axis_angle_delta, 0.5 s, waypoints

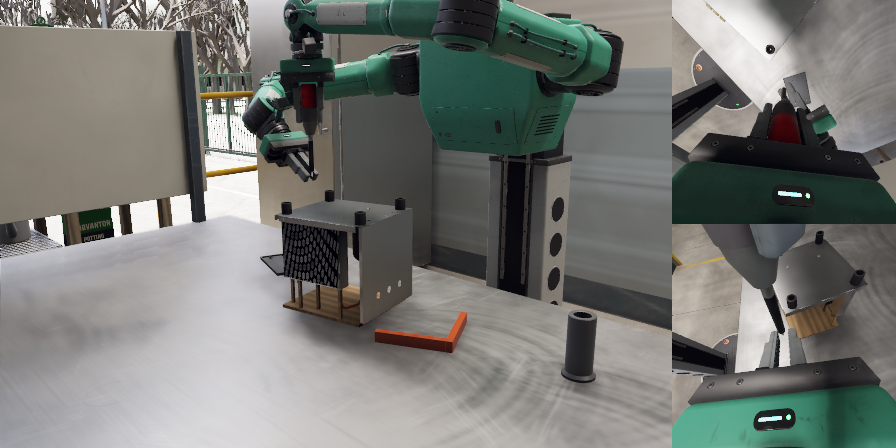R 513 -165 230, 0 81 -58, 100 0 0, 14. L 513 -154 356, 0 0 -100, 69 -72 0, 34. Camera 1343 864 438, -64 -73 -24, -75 67 -3

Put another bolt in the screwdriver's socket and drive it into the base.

right position: 0.1 -0.8 0.6; rotation: -0.14 -0.29 -0.95 0.5; gripper: 1.4
left position: 0.1 1.0 0.6; rotation: 0.44 -0.52 0.73 0.6; gripper: 2.4
